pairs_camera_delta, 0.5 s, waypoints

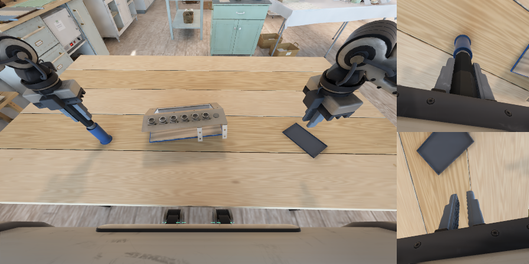R 334 -34 403, 21 55 81, 8 82 -57, 14. L -395 -52 456, 1 57 82, 97 -20 13, 28. Base. Head 0 55. Camera 492, 0 -57 -82

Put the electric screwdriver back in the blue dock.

R: position x=+0 y=+0 z=-1 rotation rx=+0.0 ry=-0.4 rz=+0.2 | L: position x=-1 y=+0 z=+0 rotation rx=+0.1 ry=-0.7 rz=-0.2 grip=+22 | base forward=+0 left=+0 turn_left=+0.0
